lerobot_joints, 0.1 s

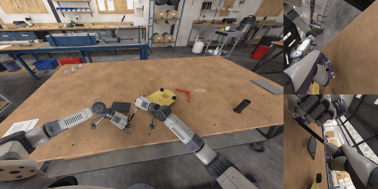R joints 36 13 -54 93 47 -25 -54, 583 140 88, 73 39 -56, -14 89 44, 0, tips 35 64 103, 20 38 68, 5 37 67, -9 33 63, -22 31 61. L joints 23 59 -42 112 102 -55 -108, 438 171 12, 46 -34 -82, 52 85 -6, 0, tips 18 -40 106, 19 -53 107, 6 -45 63, -10 -43 56, -22 -42 51. Torso joints 622. Base. Head 12 42. Camera 132 17 580, 73 15 -67, 20 -98 0
{"right_j1.pos": 36.4, "right_j2.pos": 13.0, "right_j3.pos": -54.1, "right_j4.pos": 93.0, "right_j5.pos": 46.8, "right_j6.pos": -24.8, "right_j7.pos": -54.4, "right_grip.pos": 0, "right_thumb_x.pos": 35.2, "right_thumb_y.pos": 64.3, "right_thumb_z.pos": 102.7, "right_index_x.pos": 20.0, "right_index_y.pos": 38.1, "right_index_z.pos": 67.5, "right_middle_x.pos": 5.5, "right_middle_y.pos": 36.7, "right_middle_z.pos": 67.5, "right_ring_x.pos": -9.2, "right_ring_y.pos": 32.5, "right_ring_z.pos": 63.4, "right_little_x.pos": -21.9, "right_little_y.pos": 30.8, "right_little_z.pos": 61.2, "left_j1.pos": 23.5, "left_j2.pos": 59.4, "left_j3.pos": -42.2, "left_j4.pos": 112.2, "left_j5.pos": 101.5, "left_j6.pos": -55.2, "left_j7.pos": -107.7, "left_grip.pos": 0, "left_thumb_x.pos": 18.4, "left_thumb_y.pos": -40.5, "left_thumb_z.pos": 105.7, "left_index_x.pos": 19.2, "left_index_y.pos": -53.2, "left_index_z.pos": 107.5, "left_middle_x.pos": 6.2, "left_middle_y.pos": -45.3, "left_middle_z.pos": 62.6, "left_ring_x.pos": -10.3, "left_ring_y.pos": -42.8, "left_ring_z.pos": 56.0, "left_little_x.pos": -22.1, "left_little_y.pos": -41.6, "left_little_z.pos": 50.7, "t1.pos": 621.6, "forward.pos": 0.0, "left.pos": 0.0, "turn_left.pos": 0.0, "pan.pos": 11.8, "tilt.pos": 41.9}

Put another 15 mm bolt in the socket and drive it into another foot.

{"right_j1.pos": 35.6, "right_j2.pos": 12.6, "right_j3.pos": -54.0, "right_j4.pos": 93.2, "right_j5.pos": 45.8, "right_j6.pos": -25.1, "right_j7.pos": -54.0, "right_grip.pos": 0, "right_thumb_x.pos": 34.7, "right_thumb_y.pos": 65.6, "right_thumb_z.pos": 102.0, "right_index_x.pos": 20.7, "right_index_y.pos": 47.1, "right_index_z.pos": 57.5, "right_middle_x.pos": 5.1, "right_middle_y.pos": 45.8, "right_middle_z.pos": 57.6, "right_ring_x.pos": -10.4, "right_ring_y.pos": 42.5, "right_ring_z.pos": 52.5, "right_little_x.pos": -21.7, "right_little_y.pos": 38.7, "right_little_z.pos": 48.1, "left_j1.pos": 23.5, "left_j2.pos": 59.4, "left_j3.pos": -42.2, "left_j4.pos": 112.2, "left_j5.pos": 101.5, "left_j6.pos": -55.2, "left_j7.pos": -107.7, "left_grip.pos": 0, "left_thumb_x.pos": 18.0, "left_thumb_y.pos": -44.2, "left_thumb_z.pos": 103.7, "left_index_x.pos": 19.9, "left_index_y.pos": -48.9, "left_index_z.pos": 105.2, "left_middle_x.pos": 6.2, "left_middle_y.pos": -45.4, "left_middle_z.pos": 62.6, "left_ring_x.pos": -10.7, "left_ring_y.pos": -43.2, "left_ring_z.pos": 56.3, "left_little_x.pos": -21.5, "left_little_y.pos": -41.9, "left_little_z.pos": 51.5, "t1.pos": 621.7, "forward.pos": 0.0, "left.pos": 0.1, "turn_left.pos": 0.0, "pan.pos": 11.7, "tilt.pos": 41.9}
